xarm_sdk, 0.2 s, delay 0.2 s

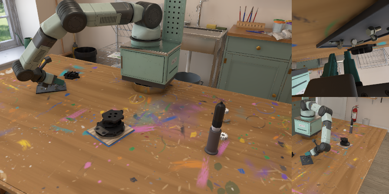R 255 -400 40, -83 4 -56, -5 -100 0, 17. Camera 1057 463 545, -80 -37 -47, -43 90 3
arm.set_servo_cartesian([255.1, -400.3, 39.7, 179.9, 55.9, -3.0])
arm.set_gripper_position(151)

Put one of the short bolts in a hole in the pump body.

arm.set_servo_cartesian([243.9, -401.4, 25.9, 179.9, 55.9, -3.2])
